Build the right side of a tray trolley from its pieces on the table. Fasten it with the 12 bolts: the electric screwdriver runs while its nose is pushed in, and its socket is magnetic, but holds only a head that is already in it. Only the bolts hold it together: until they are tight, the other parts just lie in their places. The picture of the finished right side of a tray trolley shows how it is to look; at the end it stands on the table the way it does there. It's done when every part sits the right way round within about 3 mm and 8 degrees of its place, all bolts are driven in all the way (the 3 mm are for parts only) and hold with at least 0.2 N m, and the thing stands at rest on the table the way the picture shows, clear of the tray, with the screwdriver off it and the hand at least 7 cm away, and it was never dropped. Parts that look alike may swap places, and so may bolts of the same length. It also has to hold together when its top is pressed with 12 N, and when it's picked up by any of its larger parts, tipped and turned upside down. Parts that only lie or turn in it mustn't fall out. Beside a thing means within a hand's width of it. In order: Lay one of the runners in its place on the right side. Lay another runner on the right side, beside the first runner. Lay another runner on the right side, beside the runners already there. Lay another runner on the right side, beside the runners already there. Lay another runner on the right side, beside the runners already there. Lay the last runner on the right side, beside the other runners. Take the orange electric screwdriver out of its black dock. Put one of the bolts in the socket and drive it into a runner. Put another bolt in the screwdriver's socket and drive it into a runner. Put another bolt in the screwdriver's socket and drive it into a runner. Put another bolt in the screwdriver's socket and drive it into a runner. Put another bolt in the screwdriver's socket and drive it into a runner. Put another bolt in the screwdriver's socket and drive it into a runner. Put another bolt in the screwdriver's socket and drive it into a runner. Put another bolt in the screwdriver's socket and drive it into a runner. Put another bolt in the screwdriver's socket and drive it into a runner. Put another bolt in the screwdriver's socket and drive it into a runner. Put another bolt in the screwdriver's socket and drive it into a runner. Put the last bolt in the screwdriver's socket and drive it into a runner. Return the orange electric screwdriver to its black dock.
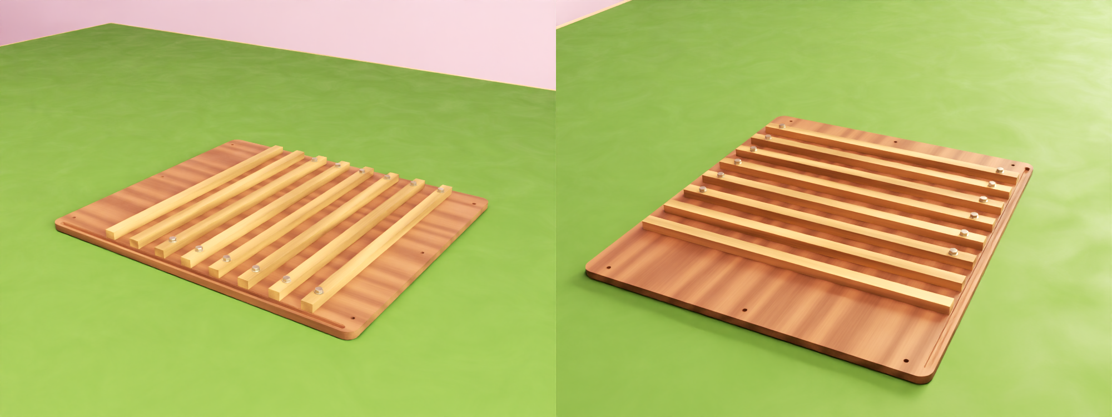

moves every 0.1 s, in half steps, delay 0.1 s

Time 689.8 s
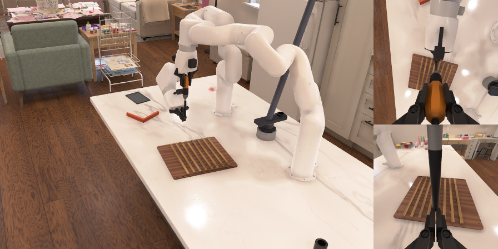C530 R498718647542542419411500454002e537611720 L500671645498600501593501537027e593620593

L503502499500600500500
L500502500500576500500
L500502500500528500500
L498502499501478498500
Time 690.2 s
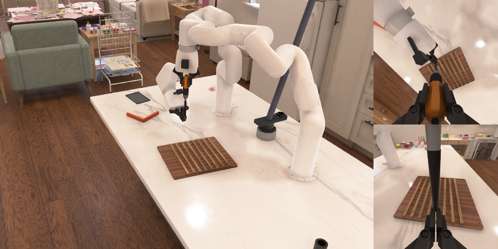C530 R498718647542542419411500454002e537611720 L500671645499600502597501475027e593620592

L498502499500434500500
L497502501500412500500
L500502500500414500500
L500502500500432500500
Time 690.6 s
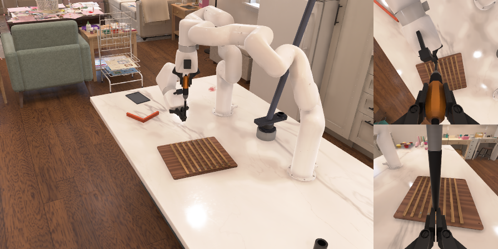C530 R498718647542542419411500454002e537611720 L500671645498600501597501523027e593620593

L500504500500464500500
hold
hold
L500502500
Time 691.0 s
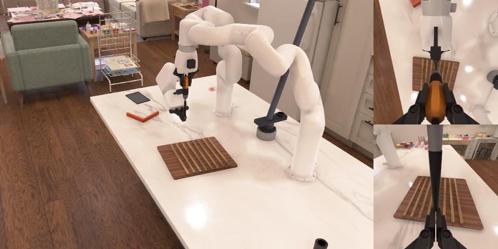C530 R498718647542542419411500454002e537611720 L499671645498600501589501545027e594620594

hold
L500502500500500500500
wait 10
L500500500
L501498498
L501496498
L501492498
